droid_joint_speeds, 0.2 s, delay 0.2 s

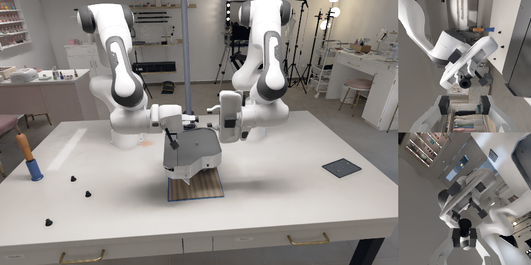R joints 7 3 16 139 108 76 -10, 480 -1 318, 0 100 0, -71 0 -71, 12. L joints 2 0 10 143 100 82 -54, 480 69 320, 0 -100 0, 0 0 -100, 44. Camera 1289 -27 695, -88 6 -47, 7 100 -2

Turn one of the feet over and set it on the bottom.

[0.00, 0.00, 0.00, 0.00, 0.00, 0.00, 0.00, 1.00, 0.09, 0.07, 0.09, -0.07, 0.13, -0.12, -0.02, 0.40]
